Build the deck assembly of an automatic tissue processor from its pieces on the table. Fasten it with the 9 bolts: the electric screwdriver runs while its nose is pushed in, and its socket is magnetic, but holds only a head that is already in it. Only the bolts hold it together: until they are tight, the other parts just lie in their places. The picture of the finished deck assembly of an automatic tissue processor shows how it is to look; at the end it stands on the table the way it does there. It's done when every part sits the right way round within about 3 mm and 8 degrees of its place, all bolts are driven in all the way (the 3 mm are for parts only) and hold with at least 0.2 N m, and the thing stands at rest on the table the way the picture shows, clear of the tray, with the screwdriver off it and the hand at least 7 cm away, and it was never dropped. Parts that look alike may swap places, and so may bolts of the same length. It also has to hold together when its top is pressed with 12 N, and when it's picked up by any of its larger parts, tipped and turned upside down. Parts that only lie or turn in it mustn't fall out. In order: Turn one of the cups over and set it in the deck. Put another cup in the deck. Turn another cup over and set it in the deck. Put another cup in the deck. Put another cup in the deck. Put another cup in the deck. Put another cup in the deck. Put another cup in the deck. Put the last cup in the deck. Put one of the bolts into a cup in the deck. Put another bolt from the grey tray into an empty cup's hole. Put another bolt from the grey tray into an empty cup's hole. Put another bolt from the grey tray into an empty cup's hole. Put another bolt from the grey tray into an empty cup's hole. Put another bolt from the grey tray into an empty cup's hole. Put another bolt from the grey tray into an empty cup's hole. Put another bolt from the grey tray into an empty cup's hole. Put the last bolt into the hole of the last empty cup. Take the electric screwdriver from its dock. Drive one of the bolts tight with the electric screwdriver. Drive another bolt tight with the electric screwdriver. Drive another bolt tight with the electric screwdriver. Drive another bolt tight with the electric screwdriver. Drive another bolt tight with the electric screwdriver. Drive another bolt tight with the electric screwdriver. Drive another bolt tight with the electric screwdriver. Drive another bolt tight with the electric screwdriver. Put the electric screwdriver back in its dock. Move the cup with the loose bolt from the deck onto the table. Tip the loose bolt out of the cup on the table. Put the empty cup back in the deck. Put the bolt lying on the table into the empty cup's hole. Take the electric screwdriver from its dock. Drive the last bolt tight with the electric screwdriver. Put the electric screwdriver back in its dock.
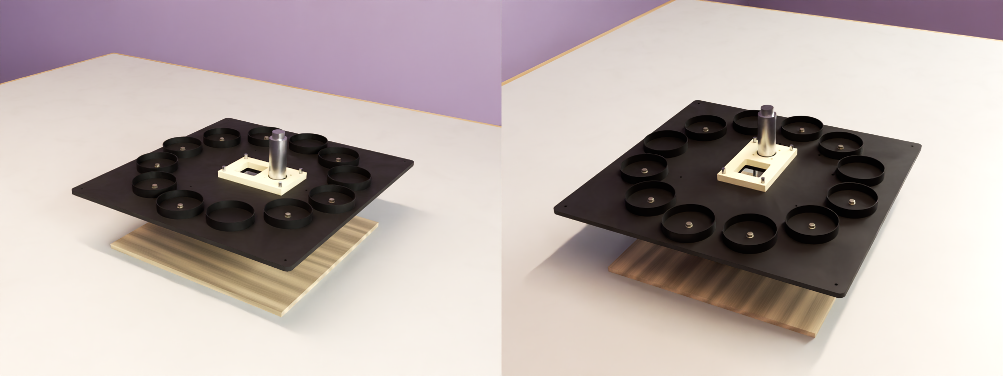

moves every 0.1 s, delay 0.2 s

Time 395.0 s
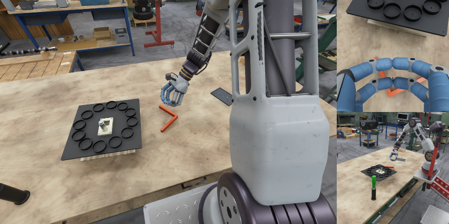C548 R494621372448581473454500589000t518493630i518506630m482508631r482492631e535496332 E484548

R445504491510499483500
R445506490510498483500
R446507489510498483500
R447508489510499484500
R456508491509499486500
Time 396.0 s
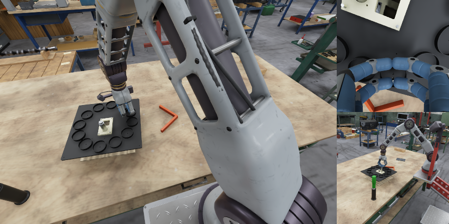C548 R449627364497600499450499587000t518493630i518506630m482508631r482492631e493495315 E484548

hold
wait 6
R500501500499500501500
R500504500499501502500
R500506500499501502500
R500505500
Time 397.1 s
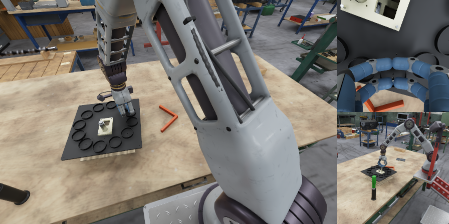C548 R449627364497600499450500587000t518493630i518506630m482508631r482492631e492496315 E484548

R501503500
hold
hold
hold
hold
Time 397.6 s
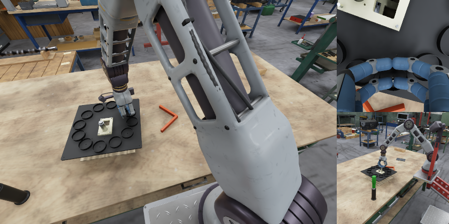C548 R449629364495600498451499587000t518493630i518506630m482508631r482492631e492497316 E484548

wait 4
R499501500
hold
R499501500
R500501500
hold
hold
hold
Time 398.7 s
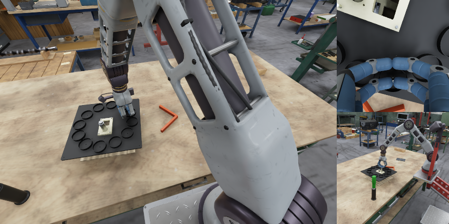C548 R449630364495600498451499587000t518493630i518506630m482508631r482492631e492497317 E484548

R501501500
hold
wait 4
R500501500
hold
hold
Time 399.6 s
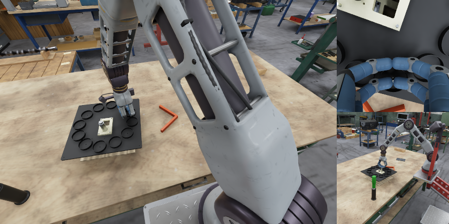C548 R449630364495600498451499587000t518493630i518506630m482508631r482492631e492497317 E484548

hold
hold
R499500501
hold
R499501501
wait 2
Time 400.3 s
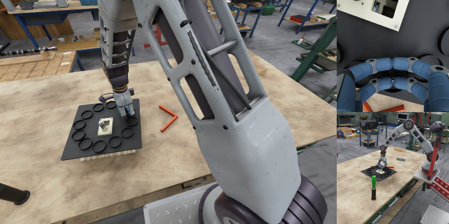C548 R449630364495600498451499587000t518493630i518506630m482508631r482492631e492497317 E484548

R499501500
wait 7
Rt500500499
Rt500499500i500501500m500499499r500502499
Rt500497500i500503500m500502499r500499499
Rt500497501i500504501m500503500r500497500
Ri500504501m500503500
